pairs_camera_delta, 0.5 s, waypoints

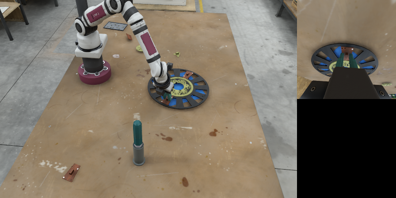R 88 -7 1129, 20 44 88, -85 -36 38, 17. Camera 1563, 0 -72 -69

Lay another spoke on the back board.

position x=-30 y=-1 z=-42 rotation rx=+0.1 ry=+0.0 rz=+0.0
